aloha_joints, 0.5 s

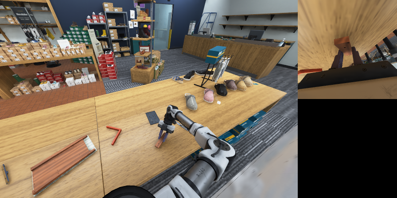R joints 88 79 -103 82 -69 99 -118, 557 -294 34, -32 52 -79, -90 -41 10, 27. Torso joints 660. Base. Head -26 38. Camera 247 -38 704, 71 -35 -61, -44 -90 0
[1.540, 1.384, -1.800, 1.426, -1.199, 1.723, -2.065, 0.25, 0.660, 0.000, 0.000, 0.000, -0.455, 0.662]

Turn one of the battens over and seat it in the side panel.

[1.546, 1.613, -1.860, 1.823, -1.470, 1.558, -1.433, 0.00, 0.660, 0.000, 0.000, 0.000, -0.453, 0.664]
